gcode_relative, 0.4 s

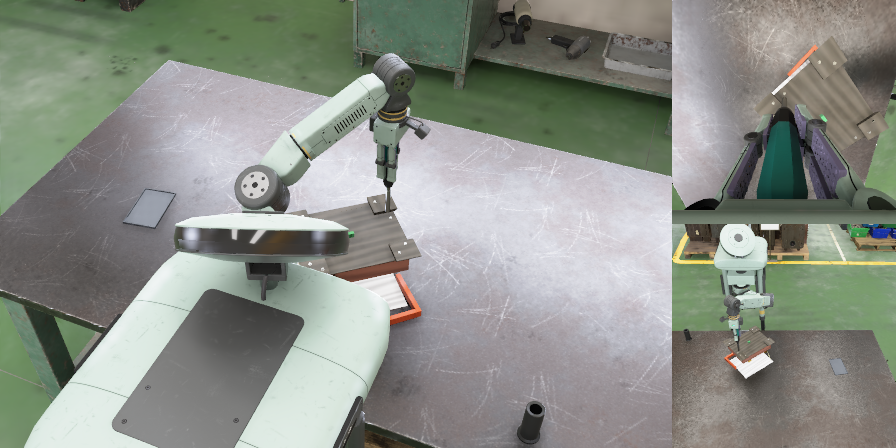R 762 12 336, 0 0 -100, -100 6 0, 27. Base. Camera -529 -409 1448, 67 29 -69, 39 -92 -1

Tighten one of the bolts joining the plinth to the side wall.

G91 G1 X-1.3 Y-6.9 Z-7.5 A0.1 B-0.5 C0.7 S0.1
